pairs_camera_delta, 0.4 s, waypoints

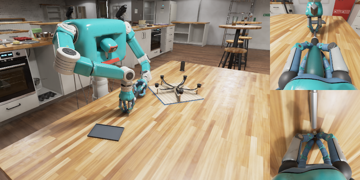R -45 113 967, 0 91 41, 43 37 -82, 14, tips 0 -14 123, 14 0 123, 0 14 124, -14 0 124. L 16 13 1118, -33 55 -77, -71 -68 -18, 24, tips 0 15 122, 15 0 121, 0 -22 122, -22 0 122. Base. Camera 512, 0 -91 -41

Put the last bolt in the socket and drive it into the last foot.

R: position x=+0 y=+0 z=+0 grip=-12 thumb thumb_x=+0 thumb_y=+5 thumb_z=-2 index index_x=-8 index_y=+0 index_z=-3 middle middle_x=+0 middle_y=-7 middle_z=-3 ring ring_x=+8 ring_y=+0 ring_z=-3 | L: position x=+0 y=+0 z=+0 rotation rx=+0.1 ry=+0.0 rz=-0.1 grip=-15 thumb thumb_x=+0 thumb_y=-15 thumb_z=-8 index index_x=-26 index_y=-8 index_z=-17 middle middle_x=+0 middle_y=+33 middle_z=-22 ring ring_x=+30 ring_y=-8 ring_z=-19 | base forward=+0 left=+0 turn_left=+0.0
